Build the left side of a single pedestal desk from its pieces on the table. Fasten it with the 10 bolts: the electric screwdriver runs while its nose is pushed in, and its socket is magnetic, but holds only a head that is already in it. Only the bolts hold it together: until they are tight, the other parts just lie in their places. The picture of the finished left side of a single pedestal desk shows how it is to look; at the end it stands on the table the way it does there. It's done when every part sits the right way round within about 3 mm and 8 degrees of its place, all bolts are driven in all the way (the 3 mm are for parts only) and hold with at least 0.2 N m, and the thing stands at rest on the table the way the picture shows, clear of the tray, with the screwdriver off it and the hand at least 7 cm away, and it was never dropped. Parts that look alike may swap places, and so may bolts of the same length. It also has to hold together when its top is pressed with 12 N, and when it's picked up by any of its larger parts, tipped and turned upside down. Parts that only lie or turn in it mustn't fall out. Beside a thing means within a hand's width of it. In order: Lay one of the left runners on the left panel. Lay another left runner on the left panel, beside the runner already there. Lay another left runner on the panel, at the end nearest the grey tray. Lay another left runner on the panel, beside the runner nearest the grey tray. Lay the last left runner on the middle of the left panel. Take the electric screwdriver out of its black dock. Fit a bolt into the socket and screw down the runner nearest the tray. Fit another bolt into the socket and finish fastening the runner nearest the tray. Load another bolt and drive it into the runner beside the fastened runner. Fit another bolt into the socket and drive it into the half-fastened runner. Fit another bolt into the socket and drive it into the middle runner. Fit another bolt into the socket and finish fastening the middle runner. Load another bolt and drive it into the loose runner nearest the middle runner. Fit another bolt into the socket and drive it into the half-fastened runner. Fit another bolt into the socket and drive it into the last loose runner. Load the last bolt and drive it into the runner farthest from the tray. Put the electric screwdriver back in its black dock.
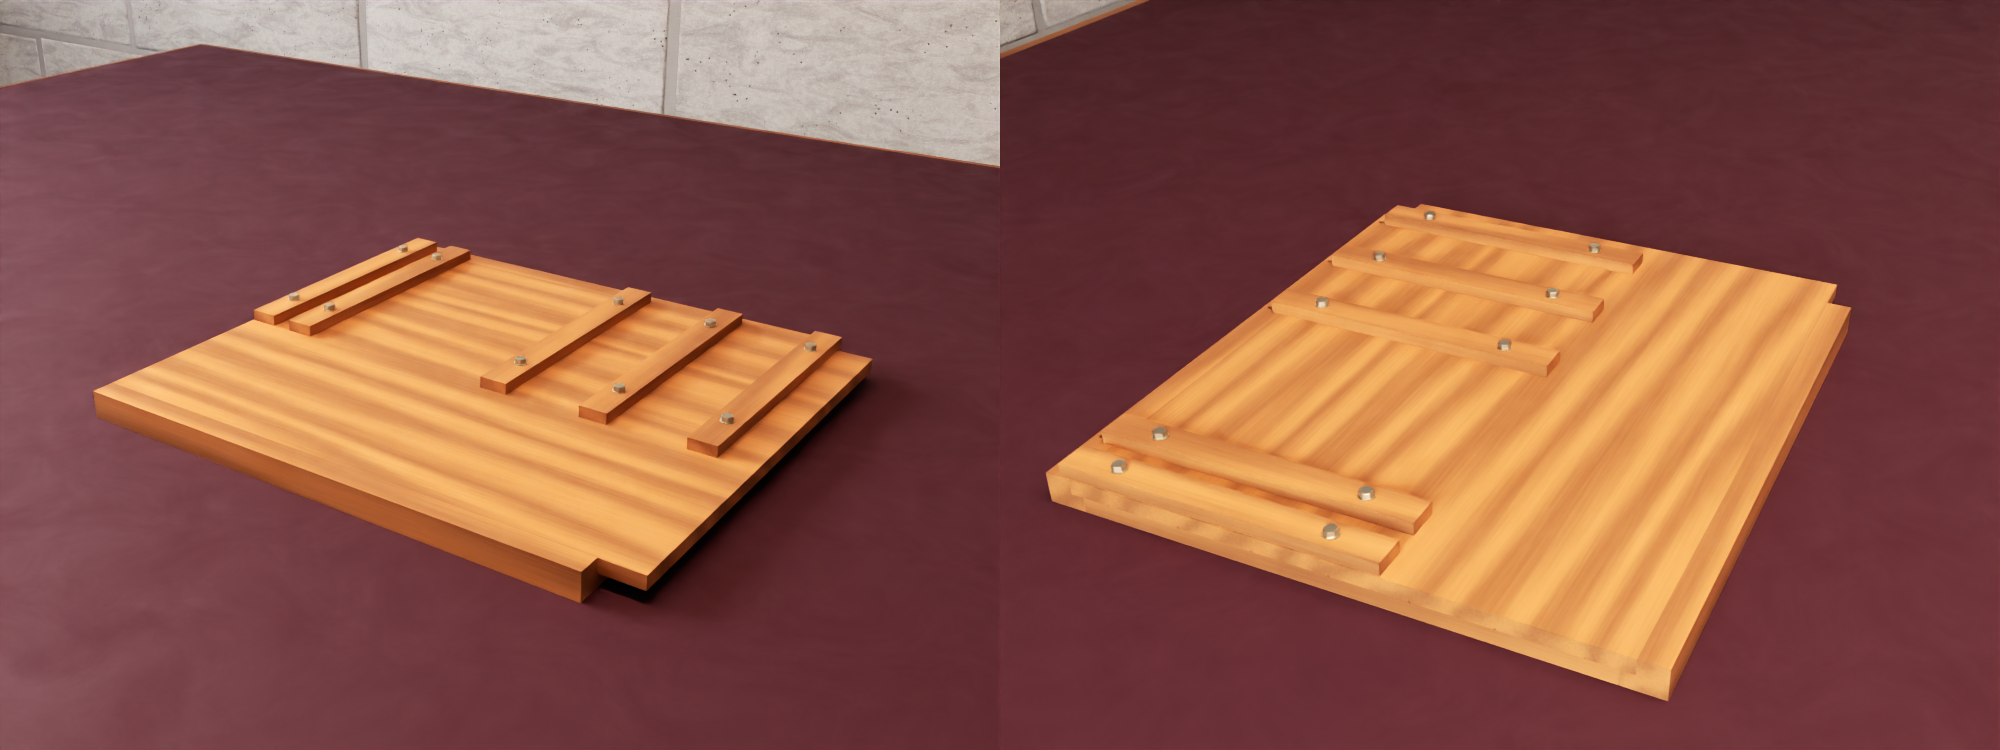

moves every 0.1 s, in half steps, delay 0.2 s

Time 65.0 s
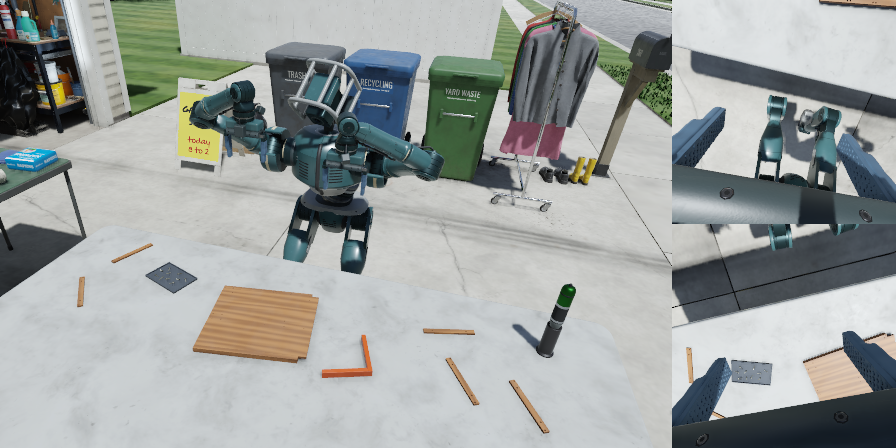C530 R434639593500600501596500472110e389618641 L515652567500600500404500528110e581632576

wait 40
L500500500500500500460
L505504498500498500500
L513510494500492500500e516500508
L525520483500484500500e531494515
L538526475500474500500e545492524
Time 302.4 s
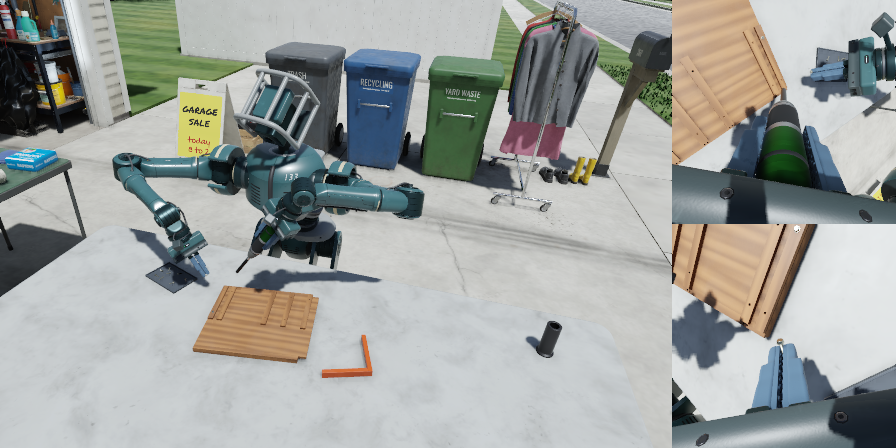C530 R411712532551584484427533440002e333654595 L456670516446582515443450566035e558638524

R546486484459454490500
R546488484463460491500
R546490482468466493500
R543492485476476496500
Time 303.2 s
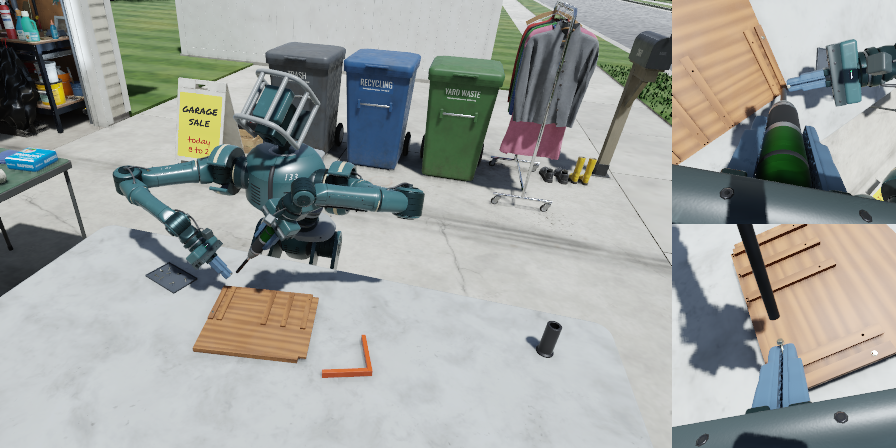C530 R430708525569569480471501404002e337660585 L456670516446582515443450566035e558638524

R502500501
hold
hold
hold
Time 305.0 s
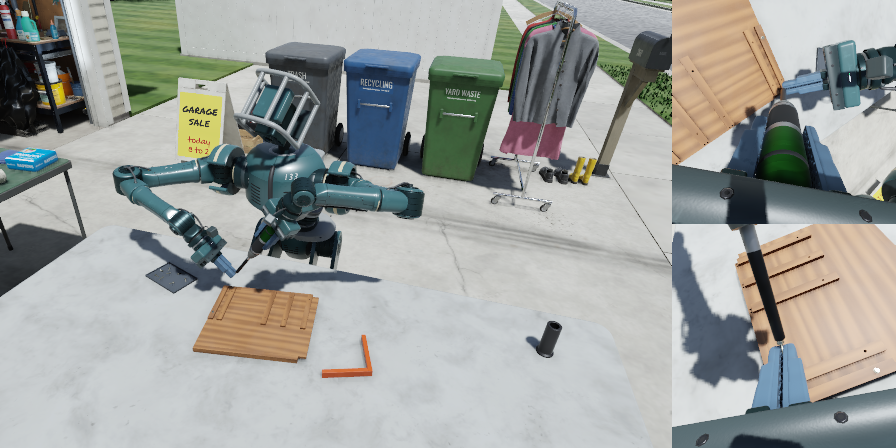C530 R433706524569569480472501404002e338658583 L456670516446582515443450566035e558638524

R504494499 L500498500511484498500
L500500500523466495500
L500502500535448491500
L499502502541438491500
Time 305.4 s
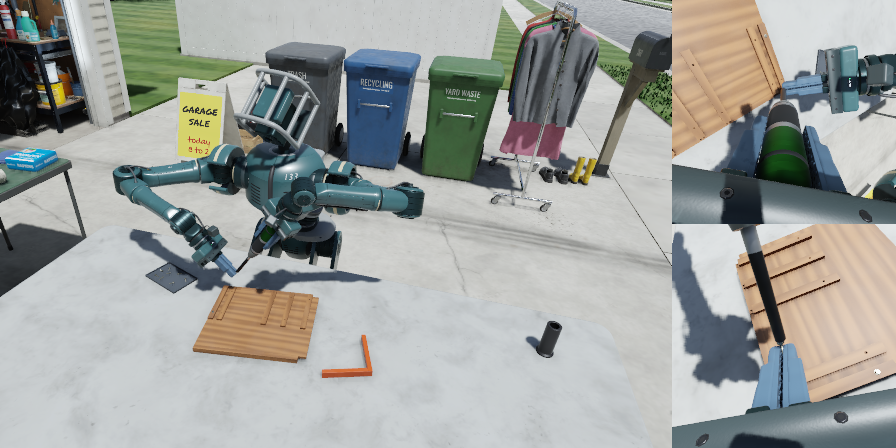C530 R433706524569570480472501404002e338657582 L456670516446582516434447553035e558637525

L500502500542438489500
L500500500542438489500e501482511
L500500500542438489500
R500498500 L500498500540438488500
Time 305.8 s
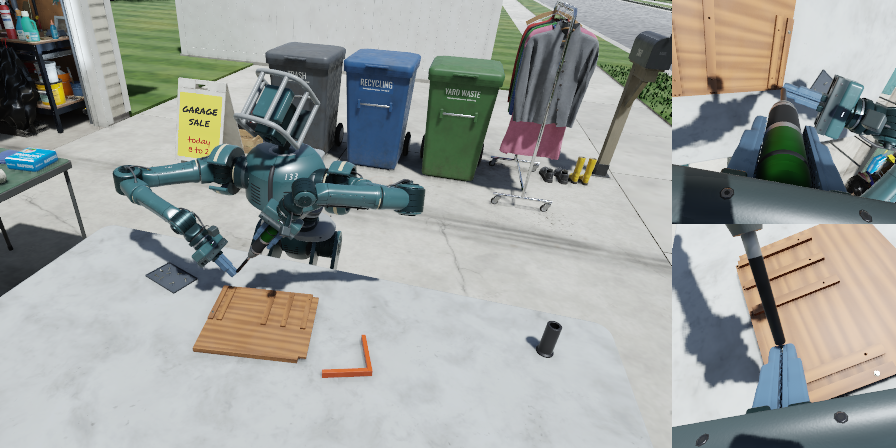C530 R433705524569570480472501404001e338657583 L457670516445582516417445501035e558635526

L500498500540438488500
L500500500537444491500
R500498500 L500500500530454493500e501484509
L500500500518472496500
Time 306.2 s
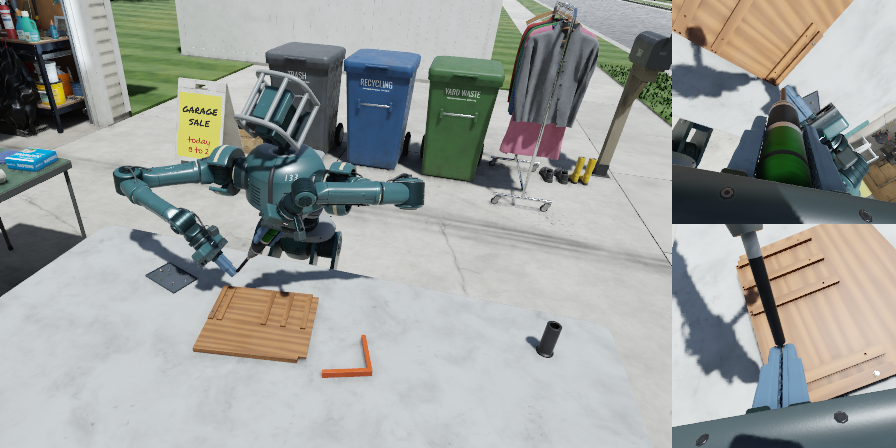C530 R433705524569570480472501404001e338658583 L457671516445582516423459451035e558632528

hold
L500500500500498500500
hold
hold
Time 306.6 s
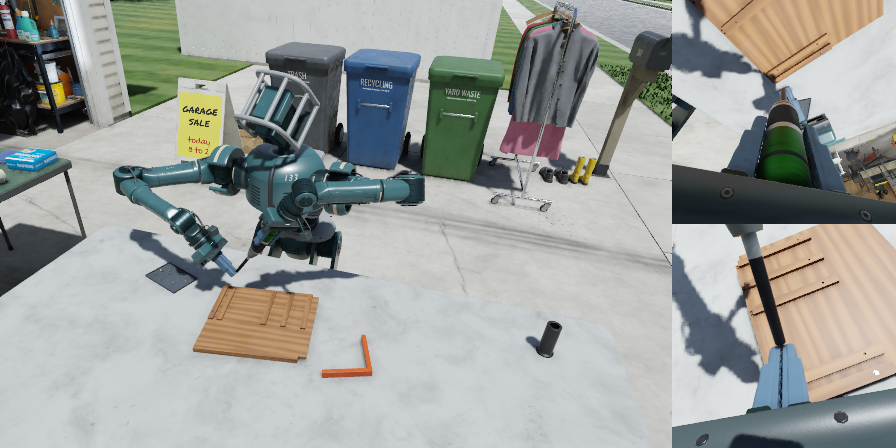C530 R433705524569570480472501404001e338658583 L457671516445582516429465439035e558630528

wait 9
R502500501500500500514
R502500501500500500511
hold
hold
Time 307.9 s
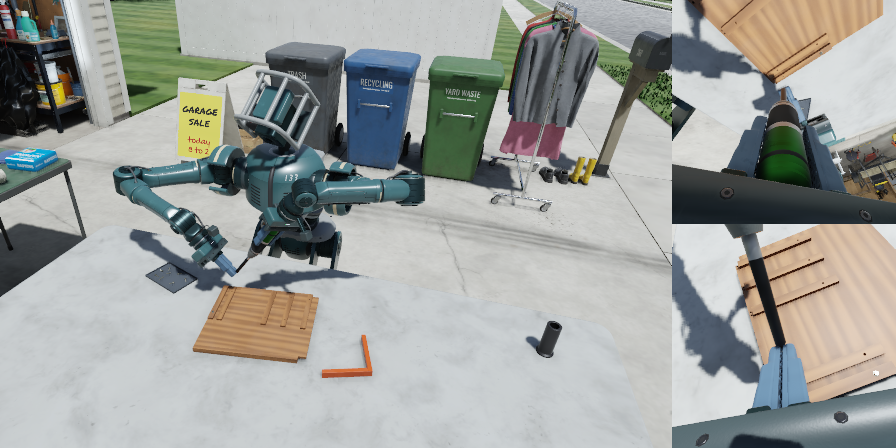C530 R433705524569570480472501404008e338657582 L457671516445582516429465439035e558630528

hold
L502492501
L504488499
R497498501 L503486499498502499500
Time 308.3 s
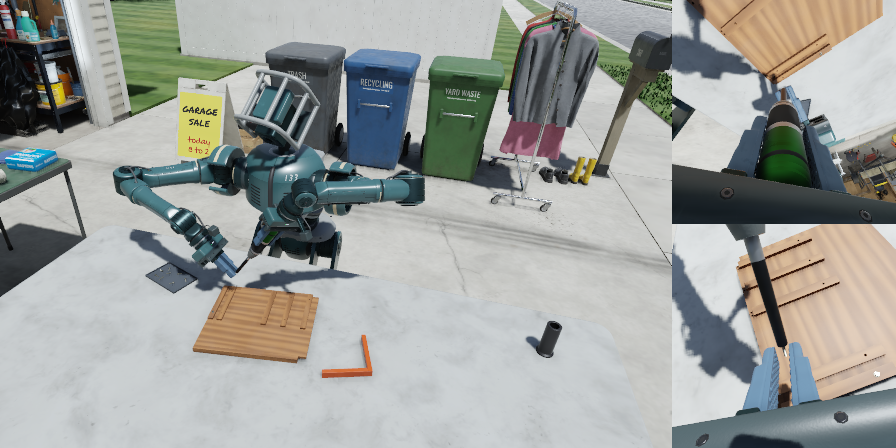C530 R433705524569570480472501404012e338657582 L457671516445582516429465439035e558630528

R493496502 L496486501496506494500
R489492501500498500500 L478486507489514488500
R484490497500494500500 L460488512483522482500
R479498487499488502500 L442494516479530476500
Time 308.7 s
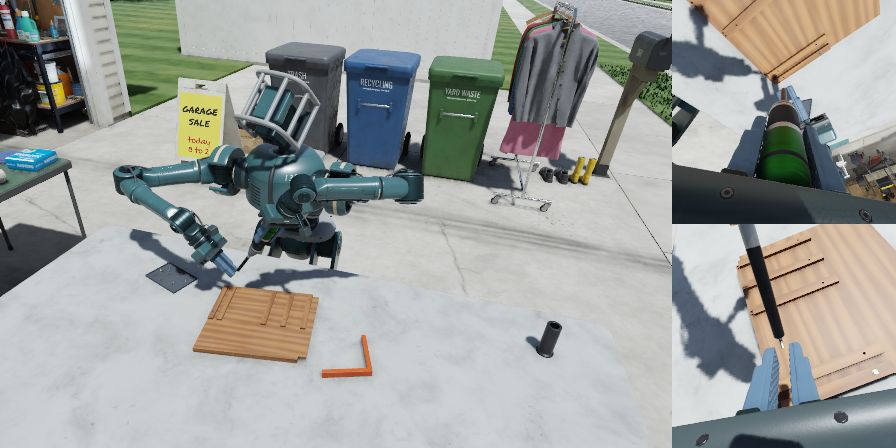C530 R432704524569570481472501404012e338657583 L456668517450585515425466444035e555627528

R474510476499480502488 L425498521476534473500
R472528463499470502500 L414504523475540468500e357448491
R472538452500462500500 L409506526478542467500
R475546449500460500500 L416510522481540468500
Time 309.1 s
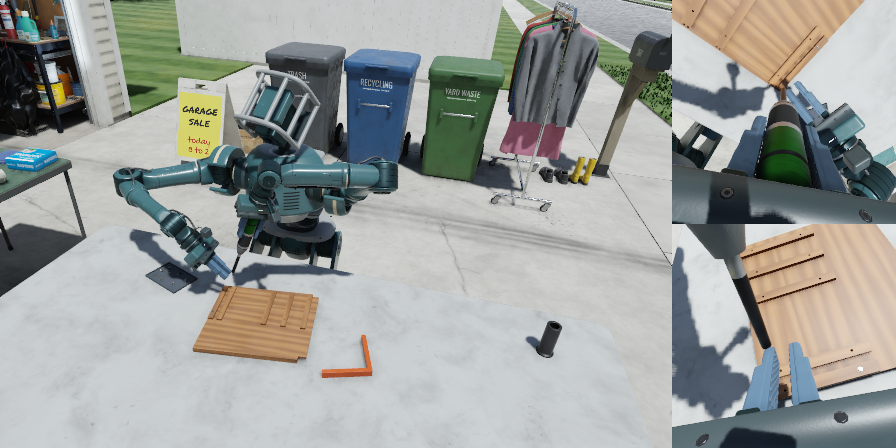C530 R427706519570570490486500401003e339661581 L441667521473596509407477470035e530617524

R482548454500464500500 L430510518484536471500
R491546465500474500500 L449510514488528479500
R496540480500484500500 L465510509492518487500
R497532490 L482508502496508492500
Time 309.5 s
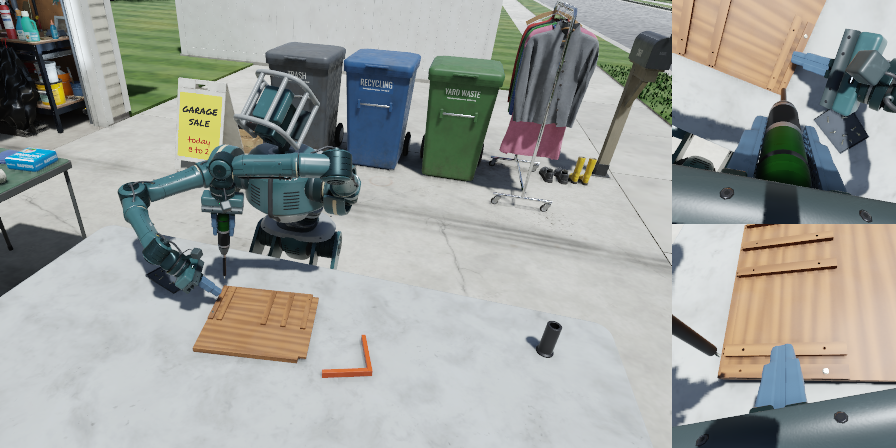C530 R423716510571570509512501401000e347668569 L425670524496600502400496498035e502614526

R499526497 L494506500499504497500
R498520499499500502500 L500504500
R500512500 L499500502500500500500
R500508500
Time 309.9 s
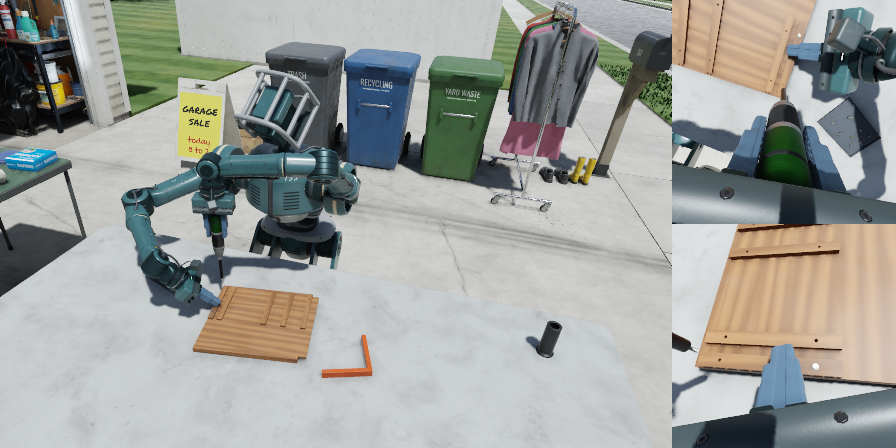C530 R422722508570570512515501401000e349671568 L423672525499600500400499502035e498615527

R498510499 L500498500
hold
hold
hold
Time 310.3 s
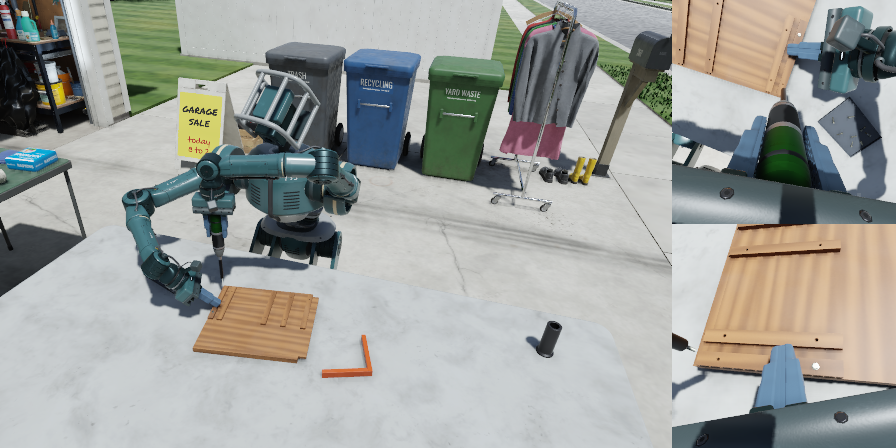C530 R422722508571570512516501401000e349672568 L423672525500600500400500502035e498615527

hold
hold
hold
hold
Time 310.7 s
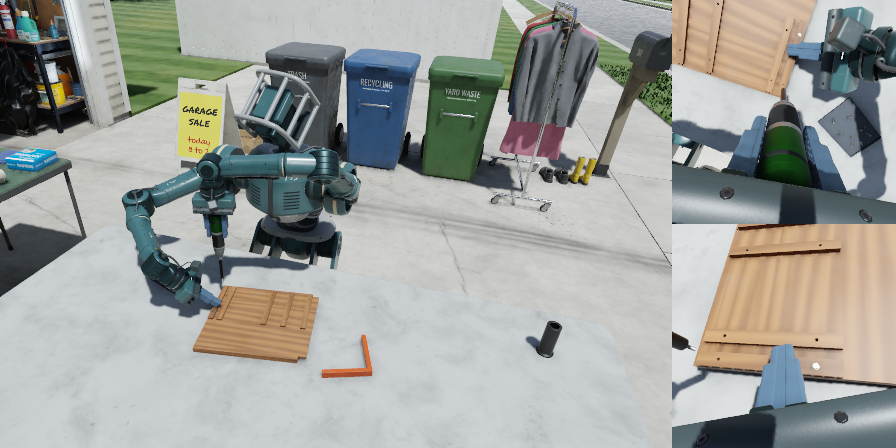C530 R422722508571570512516501401000e349672568 L423672525500600500400500502035e498615527

hold
hold
hold
hold
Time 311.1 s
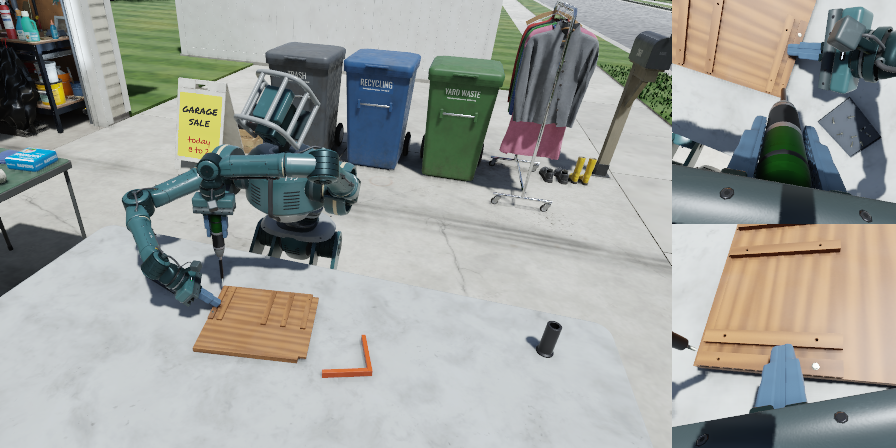C530 R422722508571570512516501401000e349672568 L423672525500600500400500502035e498615527

hold
hold
hold
hold
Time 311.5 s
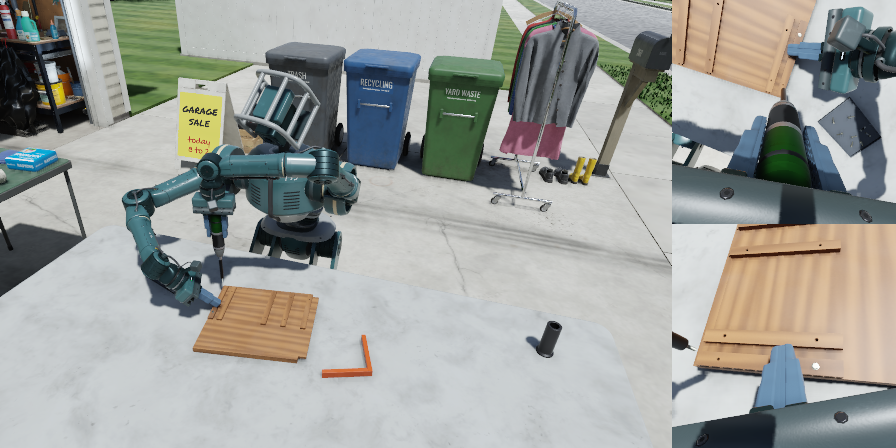C530 R422722508571570512516501401000e349672568 L423672525500600500400500502035e498615527

hold
hold
hold
hold
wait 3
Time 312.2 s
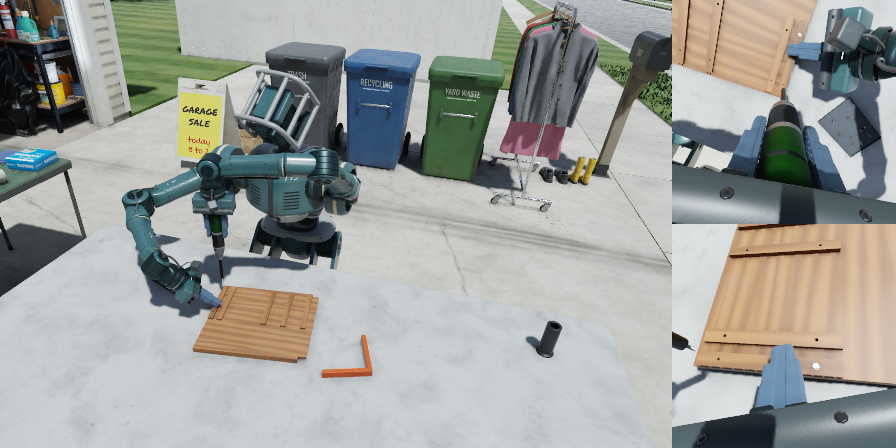C530 R422722508571570512516501401000e349672568 L423672525500600500400500502035e498615527

hold
hold
hold
hold
hold
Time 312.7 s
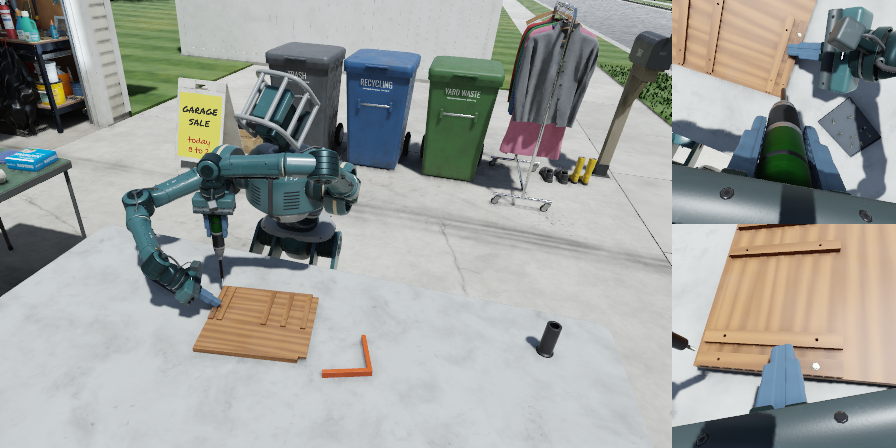C530 R422722508571570512516501401000e349672568 L423672525500600500400500502035e498615527

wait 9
L498500499
L500508500
L500518500e497500501
Re500494500 L501526498
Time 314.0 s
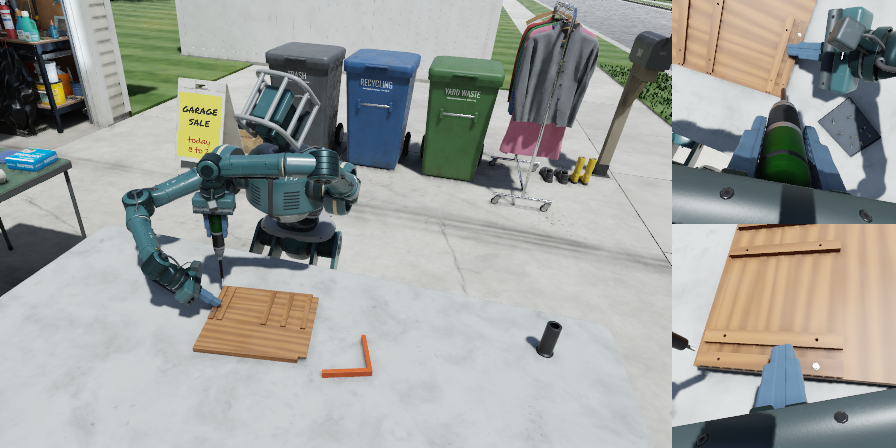C530 R422722508571570512516501401000e349672568 L423672525500600500400500502035e498615527

L500526500
L502524501
L502522501
L501514498
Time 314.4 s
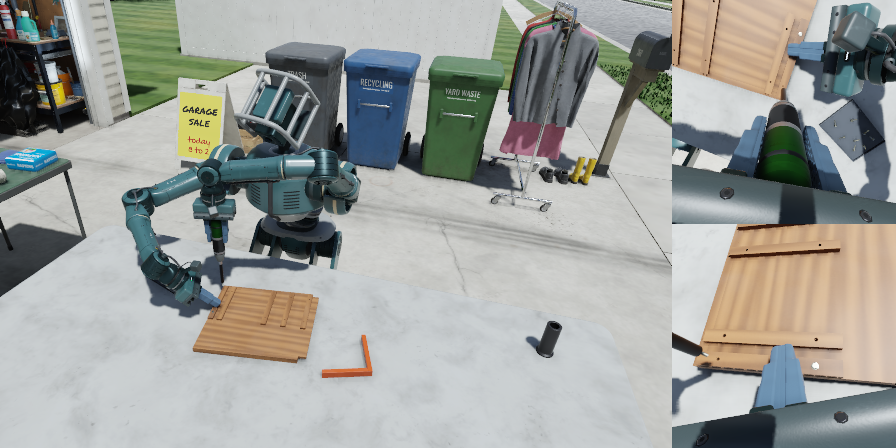C530 R422722508571570512516501401000e349671567 L423677525500600500400500502035e497616526

L501508498501500498500
hold
L500502500
hold
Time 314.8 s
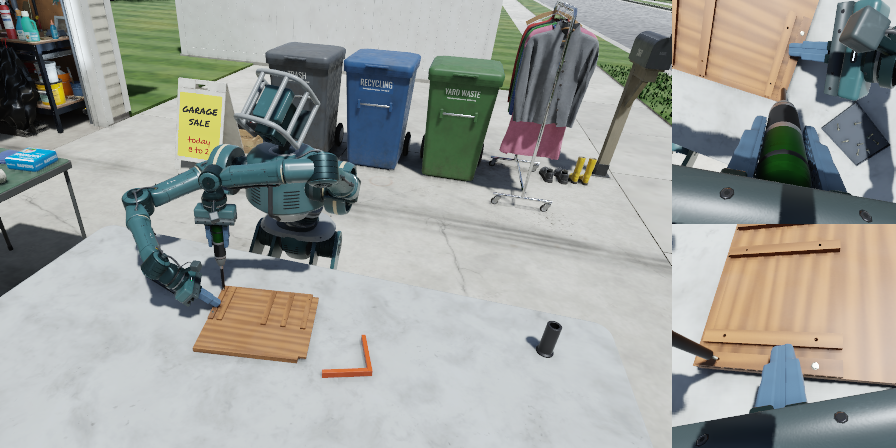C530 R422722508571570512516501401000e349671567 L423681525500600500400500502035e497617525

hold
hold
hold
L500500500
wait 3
L501502498
hold
hold
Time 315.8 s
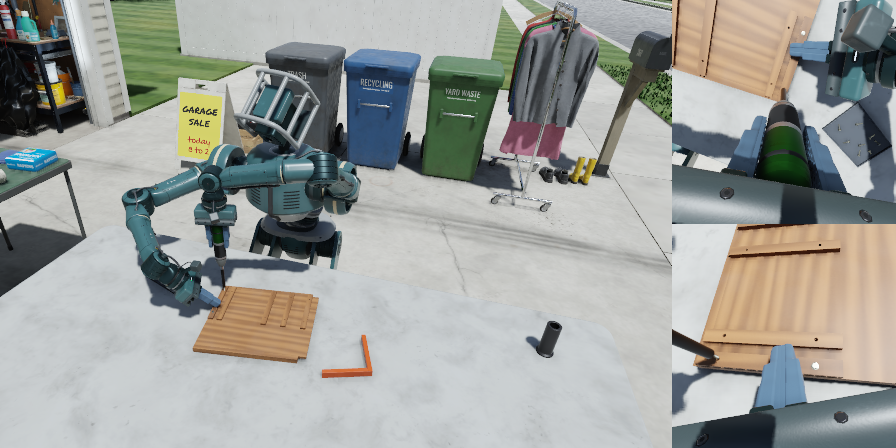C530 R422722508571570512516501401000e349671567 L423681525500600500400500502035e497617525

hold
hold
hold
hold
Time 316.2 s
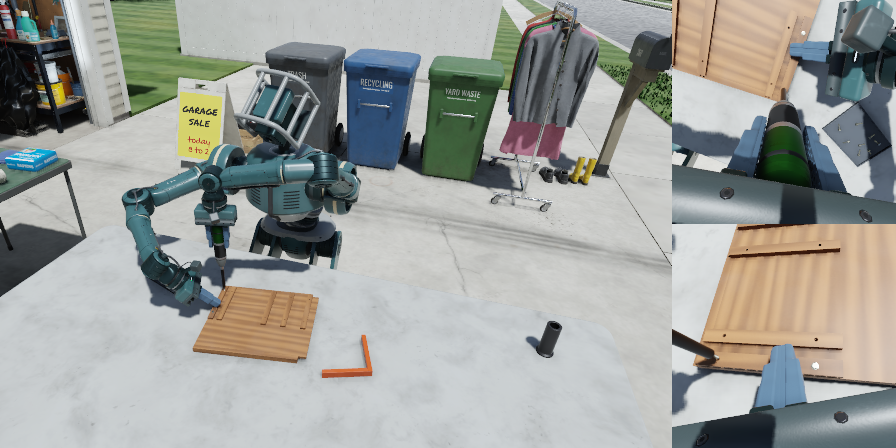C530 R422722508571570511516500401000e349671567 L423681525500600500400500502035e497617525

hold
hold
L500498500
L500494500
L498494499
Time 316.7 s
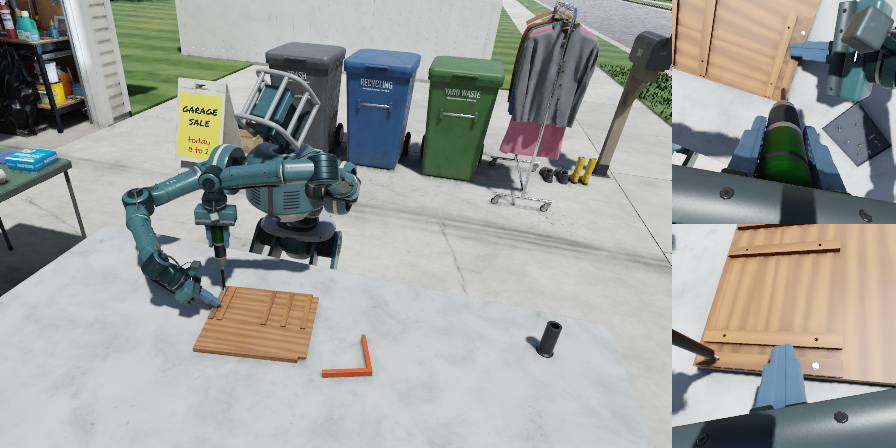C530 R422722508571570511516501401000e349671567 L423681525500600500400500502035e497617525

L496498499
hold
L499500497
L499500496
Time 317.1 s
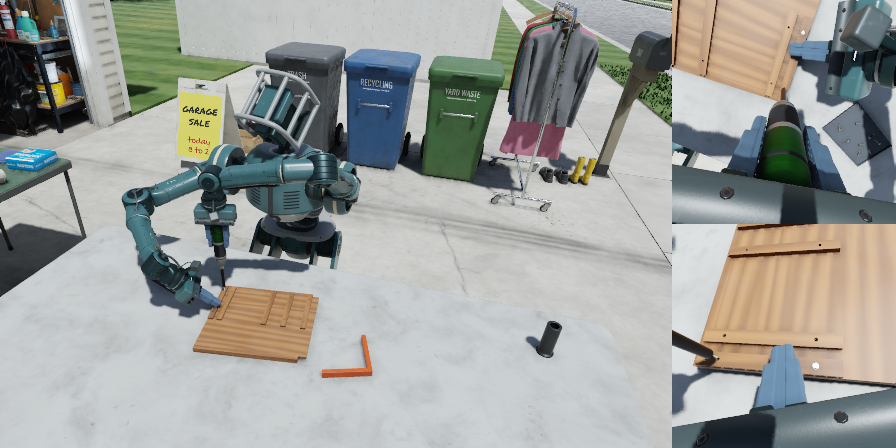C530 R422722508571570512516501401000e349671567 L423681525500600500400500502035e497617525

hold
L500500500
hold
hold
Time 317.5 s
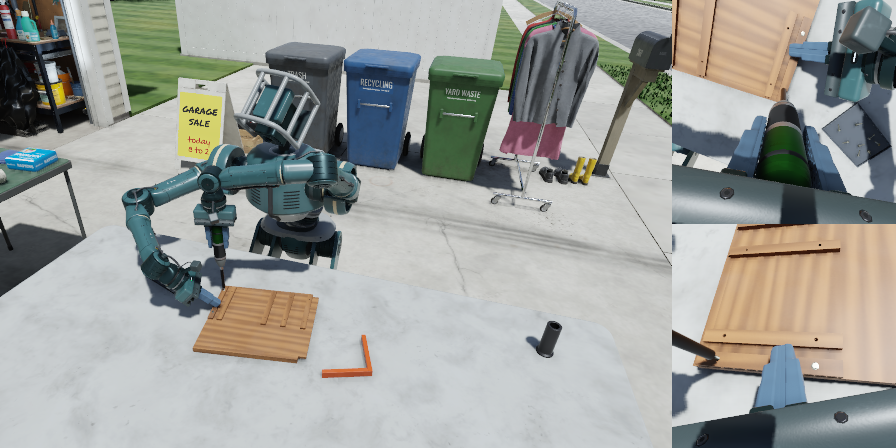C530 R422722508571570512516501401000e349671567 L423681525500600500400500502035e497617525

hold
L500502500
hold
hold
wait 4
